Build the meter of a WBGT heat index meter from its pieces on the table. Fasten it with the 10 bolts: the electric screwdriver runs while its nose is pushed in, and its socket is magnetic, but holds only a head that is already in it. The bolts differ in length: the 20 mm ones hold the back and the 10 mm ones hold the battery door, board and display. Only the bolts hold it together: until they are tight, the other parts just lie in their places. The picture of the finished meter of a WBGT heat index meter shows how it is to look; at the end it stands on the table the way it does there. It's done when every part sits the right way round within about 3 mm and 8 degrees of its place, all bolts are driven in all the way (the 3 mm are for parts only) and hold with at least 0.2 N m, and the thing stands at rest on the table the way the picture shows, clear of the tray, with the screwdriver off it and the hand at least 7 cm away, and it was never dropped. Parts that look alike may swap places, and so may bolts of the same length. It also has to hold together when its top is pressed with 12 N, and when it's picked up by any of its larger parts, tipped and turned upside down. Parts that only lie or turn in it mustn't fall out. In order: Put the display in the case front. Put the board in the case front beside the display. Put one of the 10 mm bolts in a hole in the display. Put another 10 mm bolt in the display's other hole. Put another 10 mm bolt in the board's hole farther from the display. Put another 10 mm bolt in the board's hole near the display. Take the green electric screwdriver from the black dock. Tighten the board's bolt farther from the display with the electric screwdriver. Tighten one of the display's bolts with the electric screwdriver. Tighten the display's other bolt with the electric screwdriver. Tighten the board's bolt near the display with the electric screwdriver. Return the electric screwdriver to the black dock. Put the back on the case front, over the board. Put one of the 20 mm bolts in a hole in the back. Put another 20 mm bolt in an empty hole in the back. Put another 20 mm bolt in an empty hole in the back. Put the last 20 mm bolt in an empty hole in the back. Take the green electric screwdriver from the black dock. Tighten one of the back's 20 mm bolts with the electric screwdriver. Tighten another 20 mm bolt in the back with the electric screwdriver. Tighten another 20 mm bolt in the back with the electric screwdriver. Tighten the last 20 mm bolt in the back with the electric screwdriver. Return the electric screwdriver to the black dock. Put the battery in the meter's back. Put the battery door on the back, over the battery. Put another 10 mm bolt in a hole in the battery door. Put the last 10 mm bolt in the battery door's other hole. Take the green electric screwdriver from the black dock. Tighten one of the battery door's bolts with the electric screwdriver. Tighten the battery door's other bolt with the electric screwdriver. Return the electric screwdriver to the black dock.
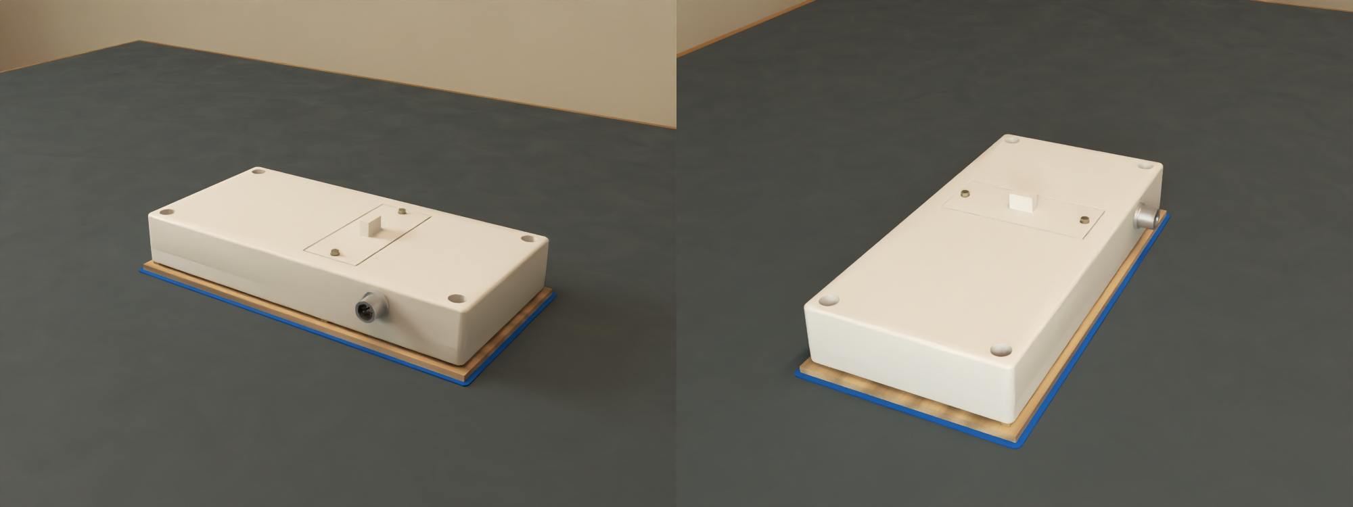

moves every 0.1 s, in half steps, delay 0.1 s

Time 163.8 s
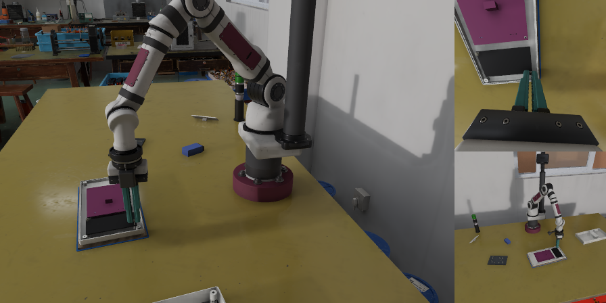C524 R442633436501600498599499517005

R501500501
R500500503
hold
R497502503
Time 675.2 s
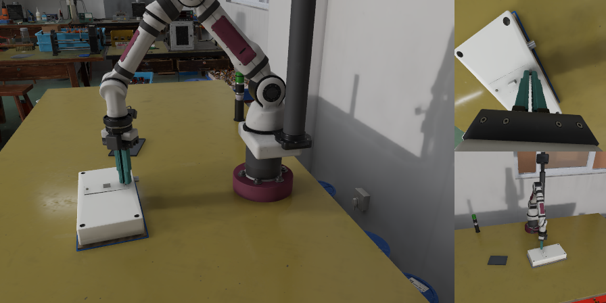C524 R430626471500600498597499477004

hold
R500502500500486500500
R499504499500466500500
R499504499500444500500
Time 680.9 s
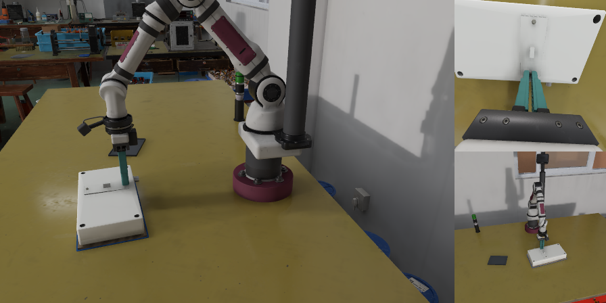C524 R432627468502600502469499595004

hold
R500500500
hold
hold
R500492500
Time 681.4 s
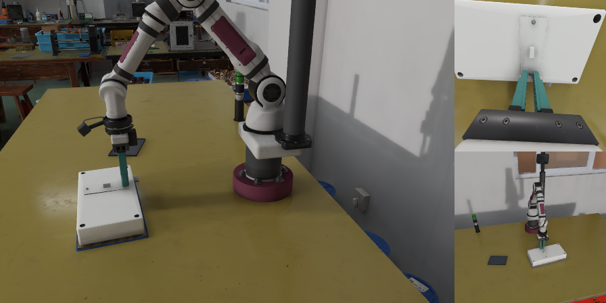C524 R432627468502600502469499595011

R500474500
R500458500
R500452500
R500462500
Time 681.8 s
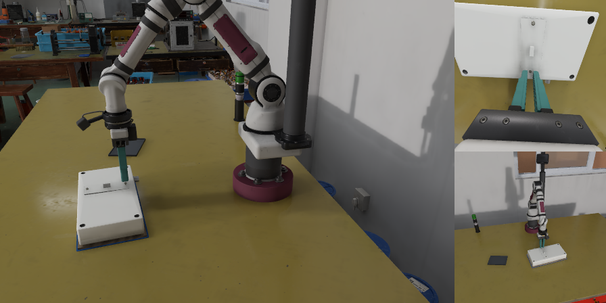C524 R432622468502600502470499595011

R500480500
hold
R500500500
hold
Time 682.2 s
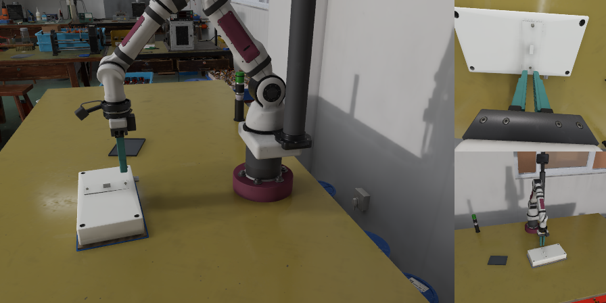C524 R432617468502600502469499595011

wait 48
R500500500500500500503
R503500506
R506498514501498499516
R519496536503496497500
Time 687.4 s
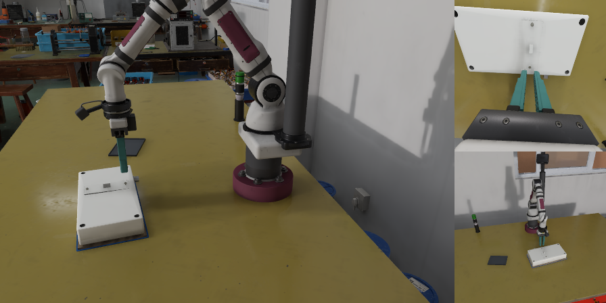C524 R433617469502600502469499595021

R533494562504492496516
R544492586505490494500
R548490598505488491518
R551488601507488490500
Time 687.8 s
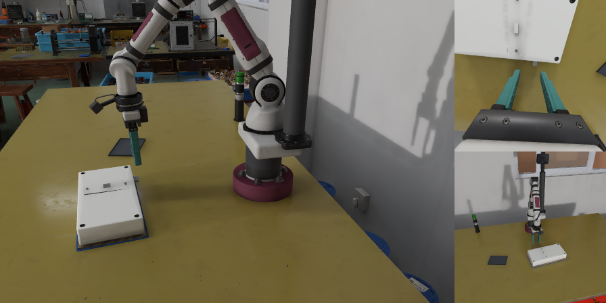C524 R440616482505600504464498593050

R553486599508488491508
R551484601508488491500
R549482604509488490500
R550484605509486490500
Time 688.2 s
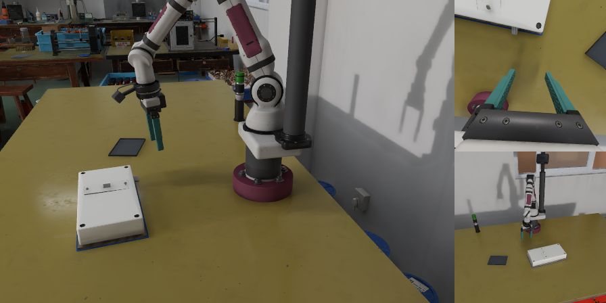C524 R451613503510599508456497590065

R552488607509486490500
R552490607508488491500
R552490607509488490500
R552490607509488490500
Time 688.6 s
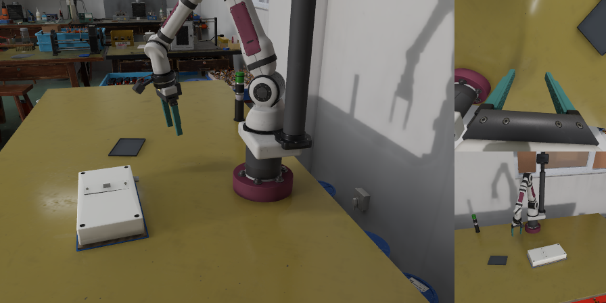C524 R461610525514598513448496585065

R549488604509488490500
R547490603509488490500
R546492604509486490500
R547490605508486491500
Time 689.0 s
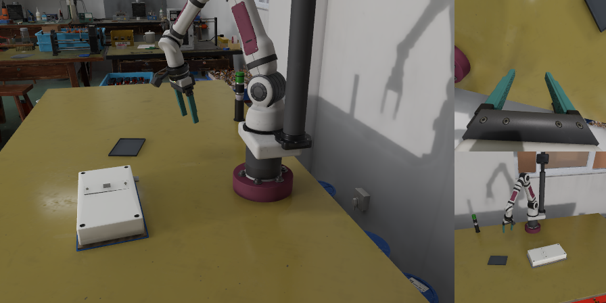C524 R472608547519596519441496580065

R550488602508488491500
R550486602509488490500
R547486603509486490500
R549486604509486490500
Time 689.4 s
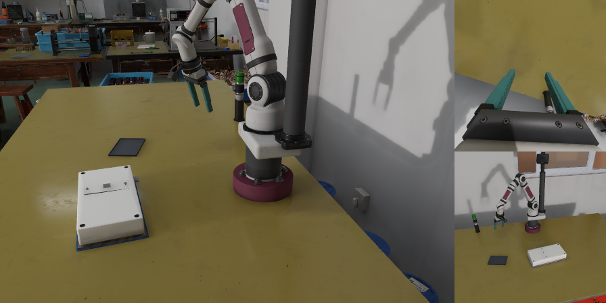C524 R482606568523594525433497575065

R550488605509488490500
R549486607509488490500
R549484604510486492500
R549484604510486492500
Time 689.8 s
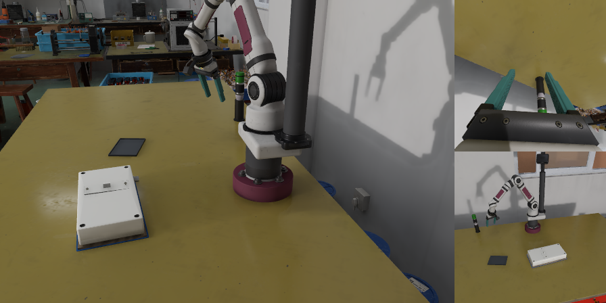C524 R492603590526592531427498568065

R550486605509488490500
R550486608509488490500
R550486605508486491500
R547488600508486491500
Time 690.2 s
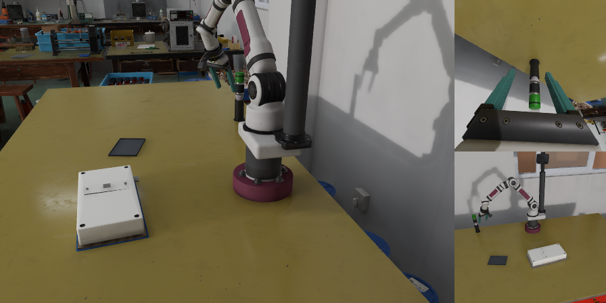C524 R503600611528589537421499562065

R544490591508488491500
R532492569508492494500
R520492543
R508494521504498498500
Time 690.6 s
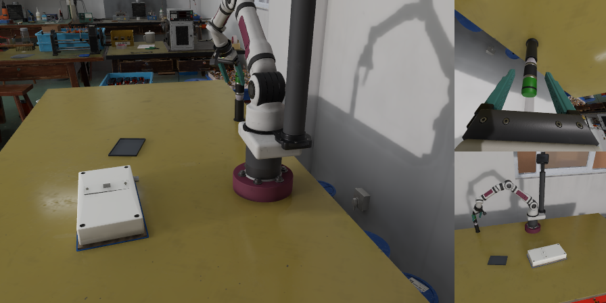C524 R510598628529586542417501556065

R503498508
R500500503501498499500
hold
hold
